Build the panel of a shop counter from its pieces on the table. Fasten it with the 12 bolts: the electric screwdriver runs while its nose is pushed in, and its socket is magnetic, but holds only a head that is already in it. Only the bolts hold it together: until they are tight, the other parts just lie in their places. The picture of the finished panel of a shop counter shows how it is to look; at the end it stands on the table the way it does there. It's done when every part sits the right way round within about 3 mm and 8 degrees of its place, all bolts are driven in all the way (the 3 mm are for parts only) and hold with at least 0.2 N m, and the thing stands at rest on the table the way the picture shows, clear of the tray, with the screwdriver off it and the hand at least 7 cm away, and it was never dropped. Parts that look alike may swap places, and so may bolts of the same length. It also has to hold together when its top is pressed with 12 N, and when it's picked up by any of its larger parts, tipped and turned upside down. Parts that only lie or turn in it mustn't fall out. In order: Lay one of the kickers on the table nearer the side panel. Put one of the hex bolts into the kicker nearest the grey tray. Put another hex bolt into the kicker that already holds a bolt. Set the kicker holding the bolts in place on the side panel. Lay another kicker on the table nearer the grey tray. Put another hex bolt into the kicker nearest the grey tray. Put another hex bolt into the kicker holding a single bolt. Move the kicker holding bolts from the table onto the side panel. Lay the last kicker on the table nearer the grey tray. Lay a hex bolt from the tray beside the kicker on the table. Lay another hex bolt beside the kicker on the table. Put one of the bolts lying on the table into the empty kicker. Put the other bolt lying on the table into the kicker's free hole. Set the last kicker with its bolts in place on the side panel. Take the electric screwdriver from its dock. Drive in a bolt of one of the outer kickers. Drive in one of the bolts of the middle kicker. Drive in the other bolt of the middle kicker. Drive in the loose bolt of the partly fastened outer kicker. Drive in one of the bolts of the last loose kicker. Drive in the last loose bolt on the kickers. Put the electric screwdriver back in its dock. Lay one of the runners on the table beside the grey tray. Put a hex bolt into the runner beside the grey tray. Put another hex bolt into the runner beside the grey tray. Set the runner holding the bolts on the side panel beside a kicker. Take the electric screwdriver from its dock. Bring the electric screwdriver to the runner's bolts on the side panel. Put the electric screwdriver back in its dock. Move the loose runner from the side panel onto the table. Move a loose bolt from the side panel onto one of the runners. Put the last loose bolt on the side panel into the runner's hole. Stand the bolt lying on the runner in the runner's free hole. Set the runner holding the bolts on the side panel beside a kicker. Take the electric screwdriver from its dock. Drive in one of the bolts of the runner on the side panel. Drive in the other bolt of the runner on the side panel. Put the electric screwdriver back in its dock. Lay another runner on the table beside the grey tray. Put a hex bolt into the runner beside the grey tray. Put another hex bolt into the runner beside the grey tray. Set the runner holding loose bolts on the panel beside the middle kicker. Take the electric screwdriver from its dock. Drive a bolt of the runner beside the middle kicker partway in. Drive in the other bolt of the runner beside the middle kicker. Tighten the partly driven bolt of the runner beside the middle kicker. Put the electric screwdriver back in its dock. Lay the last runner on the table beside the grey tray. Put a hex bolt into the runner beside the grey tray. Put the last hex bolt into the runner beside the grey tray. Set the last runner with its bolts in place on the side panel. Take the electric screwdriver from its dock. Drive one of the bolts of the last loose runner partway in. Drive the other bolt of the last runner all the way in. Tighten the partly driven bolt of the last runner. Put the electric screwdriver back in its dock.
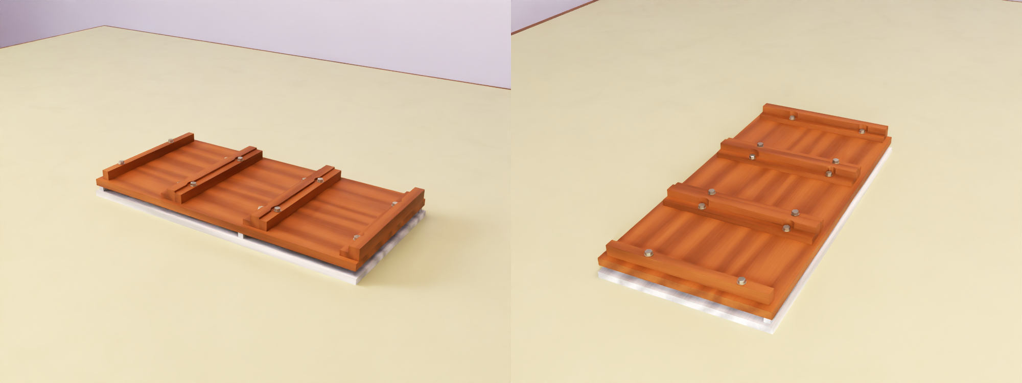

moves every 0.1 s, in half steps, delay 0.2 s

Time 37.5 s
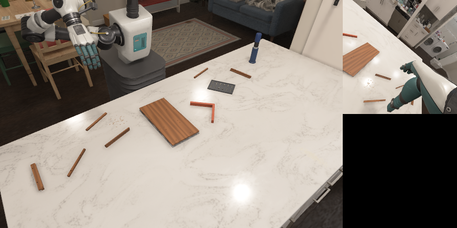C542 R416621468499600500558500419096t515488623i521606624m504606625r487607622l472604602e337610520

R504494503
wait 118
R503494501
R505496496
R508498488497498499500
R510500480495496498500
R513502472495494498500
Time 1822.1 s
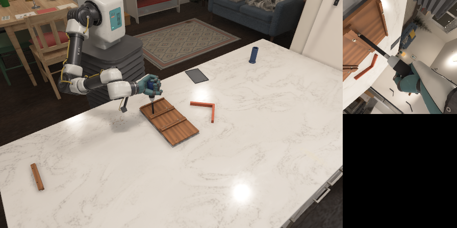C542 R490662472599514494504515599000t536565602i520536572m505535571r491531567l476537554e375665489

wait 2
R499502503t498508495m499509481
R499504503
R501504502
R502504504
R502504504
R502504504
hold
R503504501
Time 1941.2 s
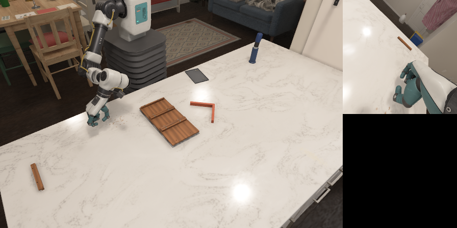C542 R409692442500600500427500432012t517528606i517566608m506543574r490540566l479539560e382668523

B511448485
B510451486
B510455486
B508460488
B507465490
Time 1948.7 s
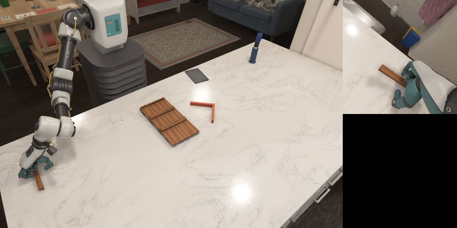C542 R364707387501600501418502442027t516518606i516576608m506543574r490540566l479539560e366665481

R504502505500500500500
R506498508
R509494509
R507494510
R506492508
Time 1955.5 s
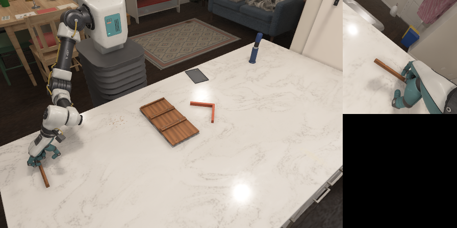C542 R369703396502600502418502442027t516518607i516576608m506543574r490540566l478539560e364669485

R501514497
R503506501
R505500506
R509496509500500500500
R510492511
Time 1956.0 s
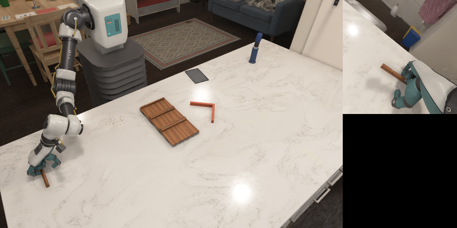C542 R370707392501600501418502442027t517518606i516576608m506543574r490540566l478539560e368669484

R511492510
R511492508
R511494508
R510494507
R509494509
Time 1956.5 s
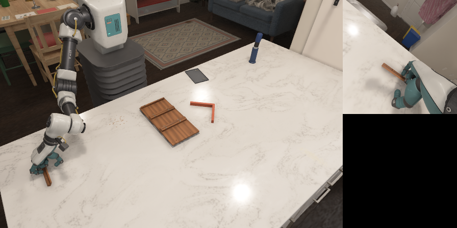C542 R372706394501600501418502442027t517518606i516577608m506543574r490540566l478539560e368670485

R509494509
R509494509
R509494509
R506490508
R506484508
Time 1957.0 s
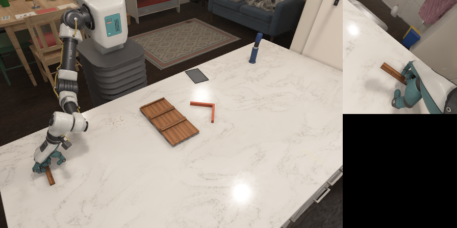C542 R374706395501600501418502442027t517518606i516577608m506543574r490540566l478539560e369670486

R505478506
R502478504
R497480508t500505500i500495500
R492480521
R490480540i500495500
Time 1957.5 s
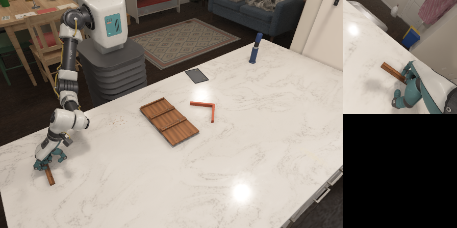C542 R375703396501600501418502442027t517518606i516576608m506543574r490540566l478539560e369670486

R486480560498500501500i501495500
R485486573i501495500
R484492576t500501500
R487496568501500502500t500502499i500495498m500500499r500500499
R490496549t501510497i502489495m500500497r500500497l501500498
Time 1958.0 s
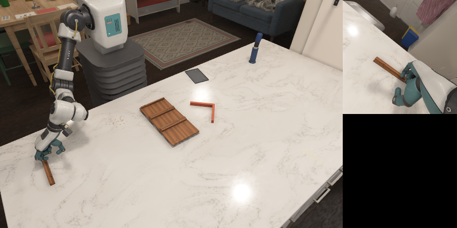C542 R372699408501600500418501442018t516523606i517568608m506543574r490540566l478539560e356673494

R494496529t502516494i503484492l501500497
R498496514t502513496i502490496m500500497r500500497
R500496504500500500500t500495503i498510505m500500502r500500502l500500502
Rr500500502l500500502
hold
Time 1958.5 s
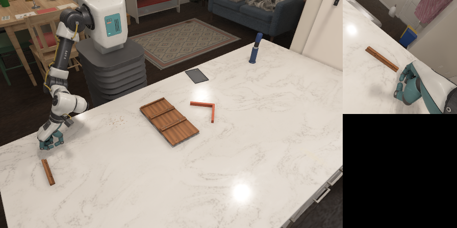C542 R370699417500600500418500442000t518538602i520553602m506543571r490540563l479539557e350674498

Rm500500501r500500501l500500501
hold
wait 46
R500498500
R501498493
R501500479
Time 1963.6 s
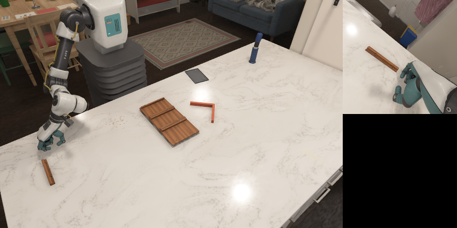C542 R370699417500600500418500442013t517527606i517567608m506543574r490540566l479539560e350674498

R500502458
R498508439502502499500
R496512425501502497500
R496516420
R496518429499502498500
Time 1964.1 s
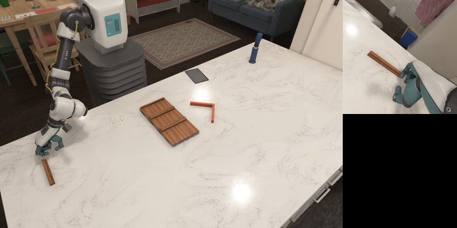C542 R370701407501600501418501443013t517527606i517567608m506543574r490540566l479539560e358672491

R498518444
R497516466
R499516483
R499514494
R502512499
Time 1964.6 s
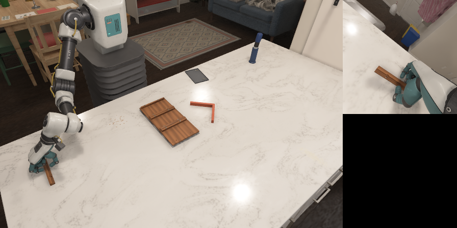C542 R369706393502600502417503444013t517527606i517567608m506543574r490540566l479539560e367668484

R503508501
R501504502
hold
hold
Rt500505500i501495500
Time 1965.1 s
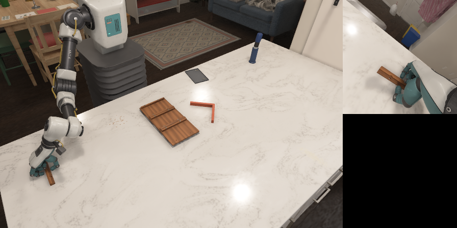C542 R369709392502600501417502444013t517527606i517567608m506543574r490540566l479539560e368669484

hold
Ri500495500
Rt500497500i500495500
Ri501495500
Rt500499499i500498498
Rt500504498i500498497m500500498r500501498l500500498
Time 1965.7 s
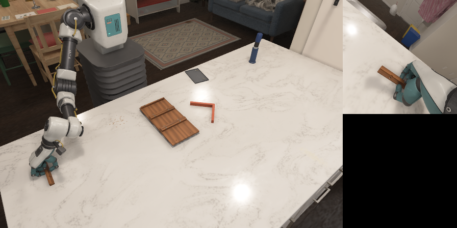C542 R369709392502600501417502444007t517530607i518560608m506543574r490540566l479539560e368669484

Rt500506498i500497497m500500497r500500497l501500497
Rm500500497
Rt500504499i501494498m500500497r500500497l501501497
Rm500500497r500500497
Rm500500497r500500497l500500498
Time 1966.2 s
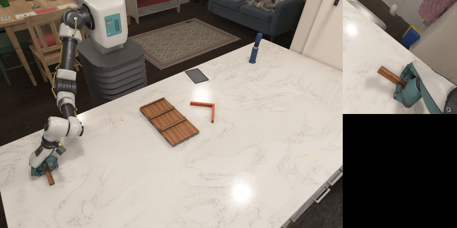C542 R369709392502600501417502444006t517531606i518561607m507543570r490540563l479539556e368669484

Rm500500497r500500497l500500498
Rm500500497l500500498
Rm500500497r500501497l500501498
Rm500500497l500501498
Rm500501498
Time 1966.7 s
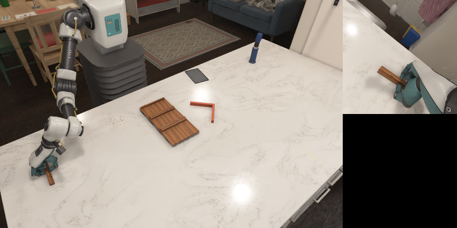C542 R369709392502600501417502444005t517531607i518560608m507543566r491540559l479540553e368669484

Rr499501499l500501499
Rm500501499l500501499
Rm500501499r499501499
Rr500502499
hold
Rt500503498
R501494502
R502488504
R502480504
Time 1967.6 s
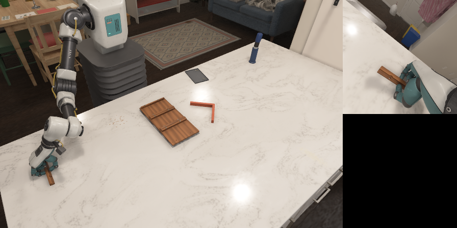C542 R369709392502600501417502444006t517531607i518560608m507545563r490543556l478542551e368668484

R500472504
R499470503
R499474503
R501478502
hold
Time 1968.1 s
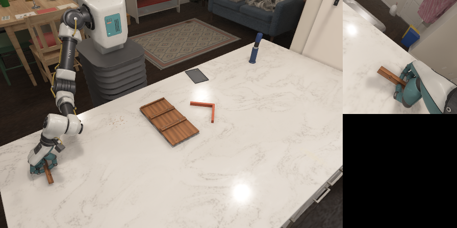C542 R369704392502600501417502444006t518531607i518560608m507545563r490543556l478542551e367668484

hold
R499496503
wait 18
Rt499504497
hold
hold
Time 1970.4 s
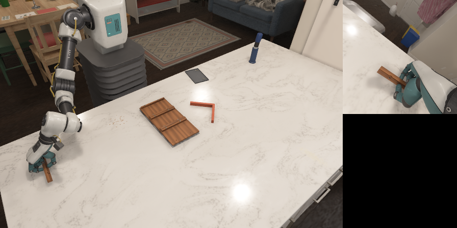C542 R369703392502600501417502444006t518531607i518560608m507545563r490543556l478542551e367667483

hold
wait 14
R504496503500498500500
R512494503500496500500
R524490504500490500500
R538486506501482497500
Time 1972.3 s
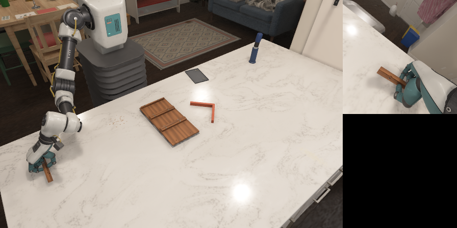C542 R370703392502600502418502443006t517531607i518560608m507545563r490543556l478542551e367668483

R553484509501474497500
R566484509503468496500
R573484510503466496500
R575478509503464496500
R575476509501464497500
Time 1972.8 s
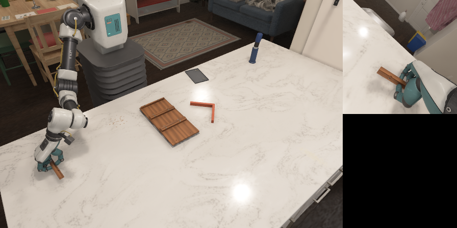C542 R383700393503600504432505426006t517531607i518560608m507545563r490543556l478542551e372670485

R574476507501464497500
R576478507503464496500
R574480507502464495500
R572478508502464495500
R573480510503466496500
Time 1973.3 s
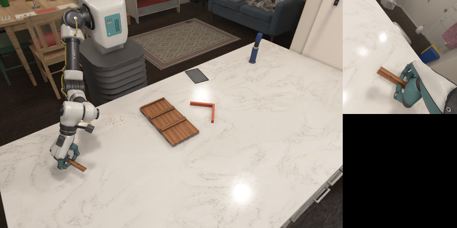C542 R402696395504600507458508409006t517531607i518560608m507545563r490543556l478542551e380671486

R573478510501466497500
R568480508501468497500
R556484507501474497500
R539486504501482497500
R526490503501490497500
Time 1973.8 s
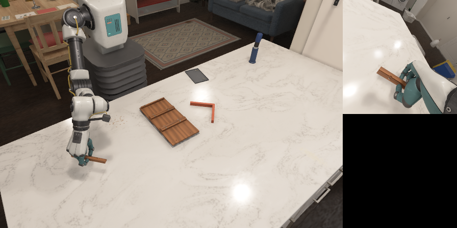C542 R417692397504599509483510402006t517531607i518560608m507545563r490543556l478542551e390670486

hold
R504496503500498500500
hold
hold
hold
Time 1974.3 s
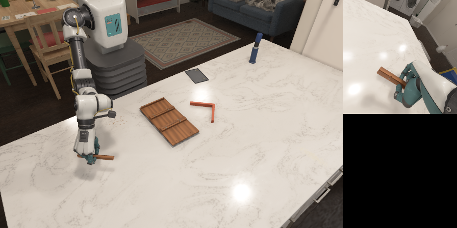C542 R422691397504599510490511401006t517531607i518560608m507545563r490543556l478542551e391669485

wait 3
B500501500
B499504500
B498509500
B497514499
B496518499
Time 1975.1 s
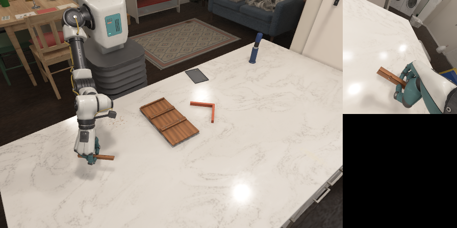C542 R423692398504599511490511401006t517531607i518560608m507545563r490543556l478542551e393669487

R502494504 B496522499
B495526500
B494531499
B493535499
B492539499
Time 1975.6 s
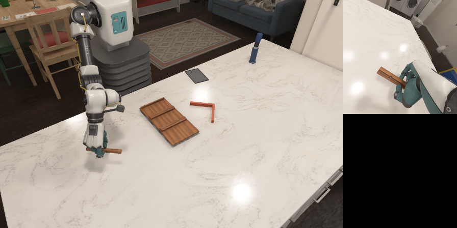C542 R430691408504599511489511401006t517531607i518560608m507545563r490543556l478542551e401669496

B491542499
B490546498
B490549498
B489554499
B489556499
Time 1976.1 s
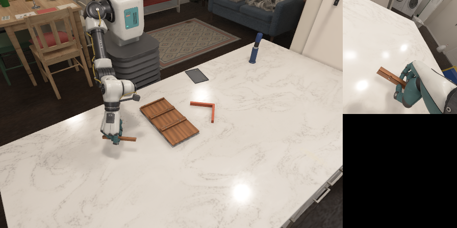C542 R444691426504599510489511401006t517531607i518560608m507545563r490543556l478542551e415669514

B488558498
B488561498
B487564498
B487565498
B486567498
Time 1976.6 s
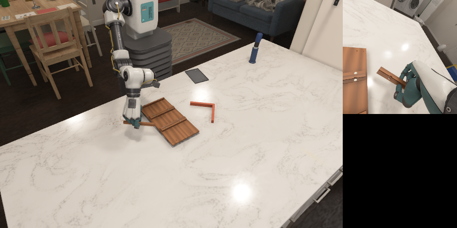C542 R464691450504599510488511401006t517531607i518560608m507545563r490543556l478542551e435669539

B486569498
B485571498
B486571498
B485572498
B485572498
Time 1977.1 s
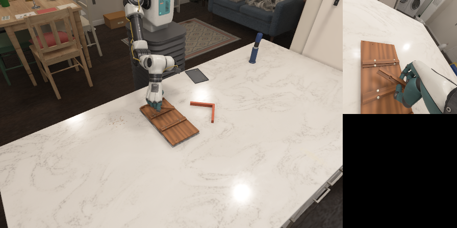C542 R490691481504599510487511401006t517531607i518560608m507545563r490543556l478542551e459669567

B485573498
B485574497
B485573497
B486572498
B486571498
